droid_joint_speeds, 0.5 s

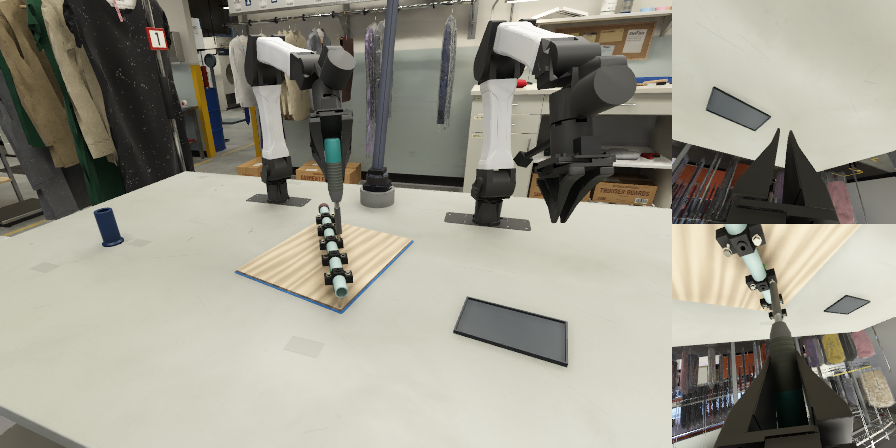R joints 55 -3 106 30 111 20, 332 5 178, 69 35 -63, -44 90 2, 31. L joints -22 -14 116 53 88 -4, 312 402 128, 40 14 -91, -32 95 0, 12. Camera 971 268 381, -84 -35 -41, -37 93 -4

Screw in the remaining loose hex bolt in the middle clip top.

[-0.01, -0.01, 0.05, -0.06, -0.01, -0.01, 0.72, 0.00, 0.00, 0.00, 0.00, 0.00, 0.00, 0.83]
